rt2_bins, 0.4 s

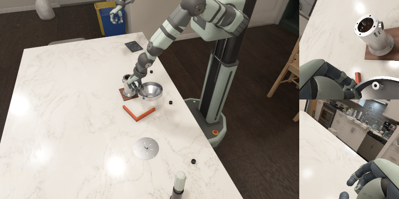R 534 -321 1029, 0 45 -89, 93 34 17, 6, tips 14 26 90, 15 53 92, 6 37 62, -9 34 55. L 550 202 905, -21 14 -97, -81 52 26, 0, tips 13 -34 104, 18 -43 106, 3 -43 104, -10 -39 102. Base. Camera 733 978 1613, -22 -68 -70, -95 31 -1

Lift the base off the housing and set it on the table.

0 128 128 128 128 128 128 236 128 128 128 128 128 128 128 128 128 128 128 128 106 178 109 129 128 130 255 128 128 128 128 129 128 128 127 129 128 128 128 128 128 128
